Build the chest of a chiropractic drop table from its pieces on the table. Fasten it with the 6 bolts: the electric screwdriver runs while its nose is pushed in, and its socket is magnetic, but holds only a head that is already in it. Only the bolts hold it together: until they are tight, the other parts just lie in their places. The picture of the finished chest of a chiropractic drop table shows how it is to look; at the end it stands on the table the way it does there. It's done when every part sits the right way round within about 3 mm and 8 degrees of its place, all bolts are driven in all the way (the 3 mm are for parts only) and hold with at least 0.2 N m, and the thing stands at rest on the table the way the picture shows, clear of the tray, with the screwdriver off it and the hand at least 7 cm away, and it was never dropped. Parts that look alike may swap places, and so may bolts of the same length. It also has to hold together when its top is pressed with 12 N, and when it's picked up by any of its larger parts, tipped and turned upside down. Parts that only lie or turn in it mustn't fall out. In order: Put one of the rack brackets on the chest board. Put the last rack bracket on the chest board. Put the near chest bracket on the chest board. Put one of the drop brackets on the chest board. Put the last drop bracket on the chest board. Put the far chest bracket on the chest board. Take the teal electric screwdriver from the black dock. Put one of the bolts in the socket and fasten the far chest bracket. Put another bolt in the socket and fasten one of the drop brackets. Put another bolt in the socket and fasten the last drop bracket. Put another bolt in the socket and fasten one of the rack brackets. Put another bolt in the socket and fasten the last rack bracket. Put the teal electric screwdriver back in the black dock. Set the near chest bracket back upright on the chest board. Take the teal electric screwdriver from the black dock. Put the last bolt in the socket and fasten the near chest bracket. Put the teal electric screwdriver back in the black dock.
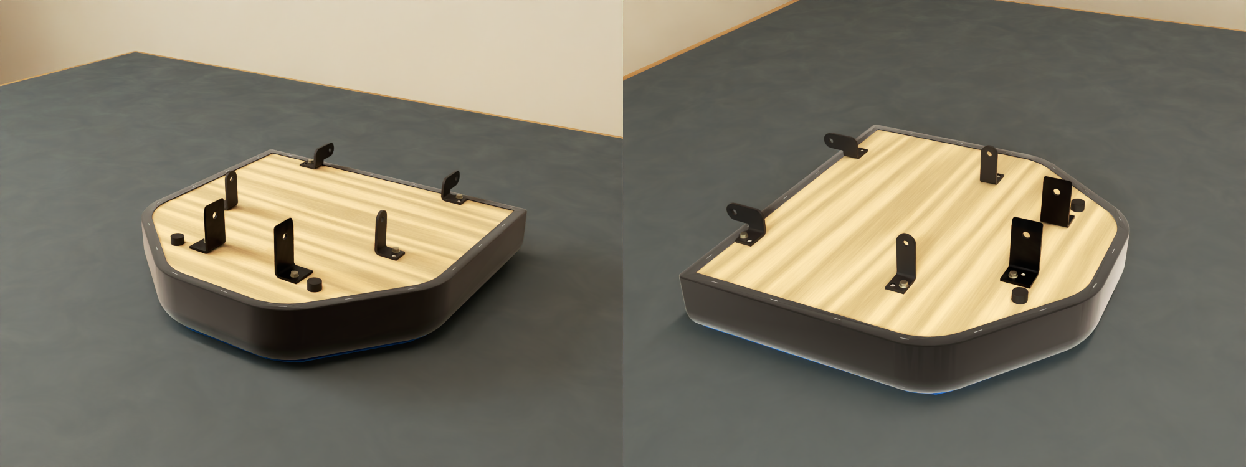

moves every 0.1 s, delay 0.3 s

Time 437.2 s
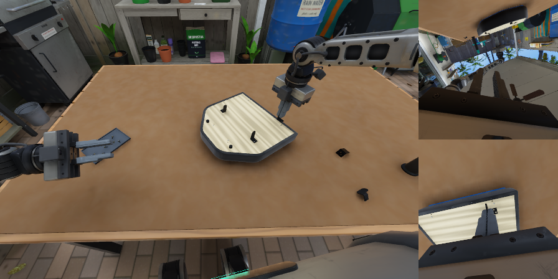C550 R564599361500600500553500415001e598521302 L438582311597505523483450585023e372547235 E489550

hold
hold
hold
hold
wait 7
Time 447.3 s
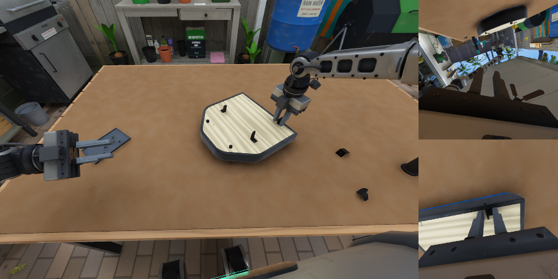C550 R565608362499600500555501417020e597525303 L438582311597505523483450585023e372547235 E489550

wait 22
R500502500
L500498500
R500500501 L500495500
R501495501 L500491501
R501489501 L500488501
R501481500 L500486500
R501476500 L500484500
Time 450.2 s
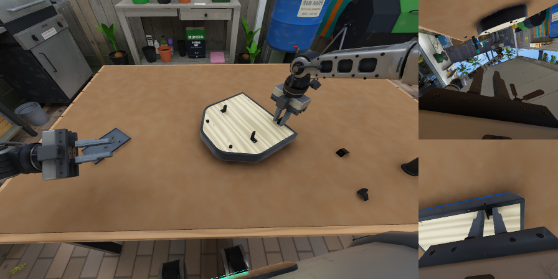C550 R565608362498600500555501417020e598525303 L438580311597505523483450585023e372546234 E489550

R501473500 L500484500
R501473500 L500486499
R500479500 L500490499
R499486499 L500493500
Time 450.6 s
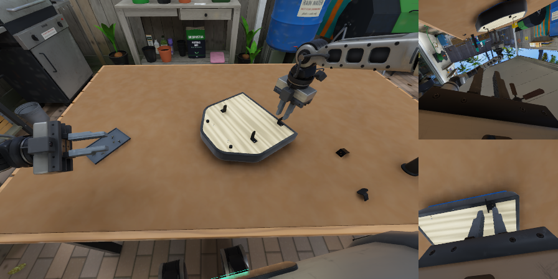C550 R566598362498600501555502417020e600521301 L438573311597505523483450585023e371543233 E489550

R499493499
R500497500
L500500500
hold
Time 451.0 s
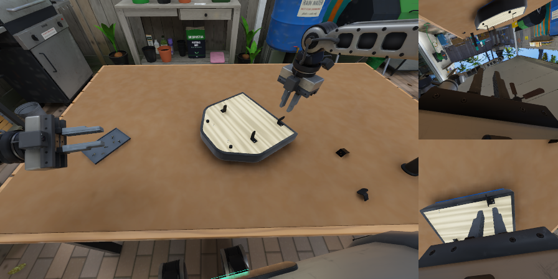C550 R565591361498600501555502417020e601519300 L438570311597505523483450585023e371542232 E489550

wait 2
R500501500
R500505500 L500504500
R500510500e499508500 L500510500e500508501
R500513500 L501513500e500513501
R500509500 L500509501
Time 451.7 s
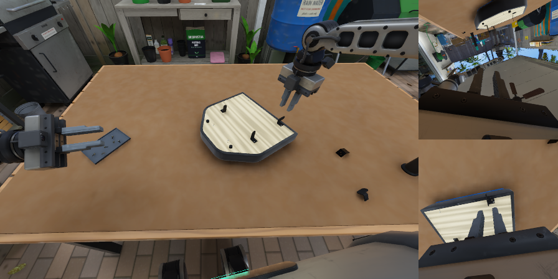C550 R566591362498600501555502417020e600519300 L438570311597505523483450585023e371542232 E489550

L500503500
hold
hold
hold
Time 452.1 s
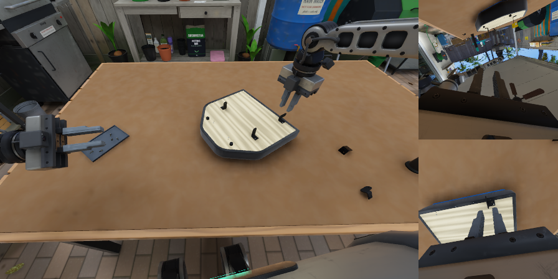C550 R565592362498600501555502417020e600519300 L438570311597505523483450585023e371542232 E489550

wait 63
B499500498
R503500499 L502500502500501500500 B498500492
R508500496500502500500 L505500504500502500500 B495500484
R514500493500503500500 L510500506500503500500 B491500474
